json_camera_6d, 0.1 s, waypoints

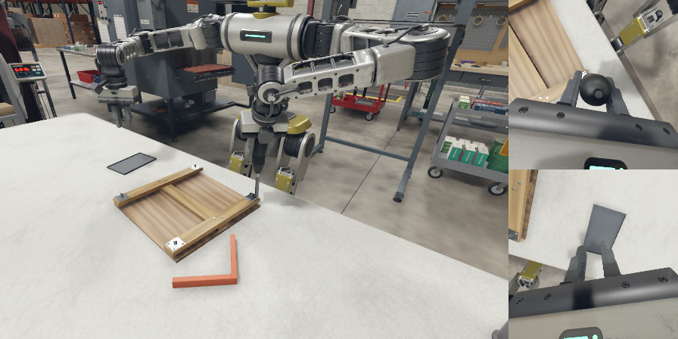R -434 -153 881, -4 87 48, -100 -3 -2, 24. L 12 -53 713, -11 58 81, 99 -5 17, 36. Base. Camera 481, 4 -87 -48
{"right": {"position": [-0.434, -0.153, 0.881], "rotation": [0.001, 0.483, -0.876, -0.999, -0.034, -0.020], "gripper": 0.024}, "left": {"position": [0.012, -0.053, 0.713], "rotation": [-0.134, -0.812, 0.569, 0.985, -0.046, 0.166], "gripper": 0.036}, "base": [0.000, 0.000, 0.000]}

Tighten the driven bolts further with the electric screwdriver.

{"right": {"position": [-0.434, -0.153, 0.880], "rotation": [0.001, 0.483, -0.876, -0.999, -0.034, -0.020], "gripper": 0.024}, "left": {"position": [0.013, -0.050, 0.715], "rotation": [-0.131, -0.817, 0.561, 0.985, -0.042, 0.169], "gripper": 0.026}, "base": [-0.001, 0.000, 0.000]}
